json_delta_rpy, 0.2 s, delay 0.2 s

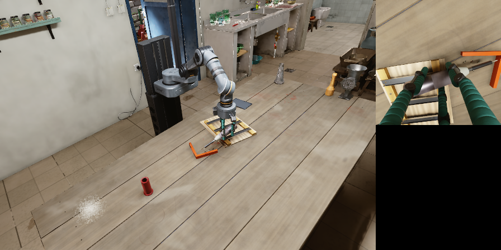R 643 -102 840, 0 -1 -100, 28 -96 1, 52. Base. Camera 1296 -894 1657, -64 51 -58, 67 73 -10

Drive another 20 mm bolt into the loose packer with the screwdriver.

{"arm": {"position": {"x": -5.0, "y": 6.7, "z": 28.3}, "rotation": {"roll": 6.7, "pitch": -1.7, "yaw": -0.1}, "grip": 0.10}}
